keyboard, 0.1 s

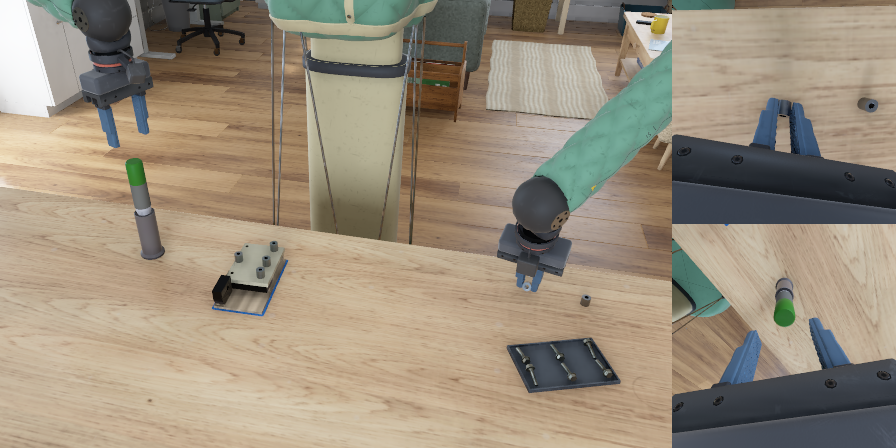R -372 455 977, 0 100 0, -56 0 -83, 56. L 349 691 846, 14 96 26, 87 1 -49, 15. Base. Camera 721, 0 55 83, 100 0 0

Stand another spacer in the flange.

L> f1 s1 i4 l2 x6
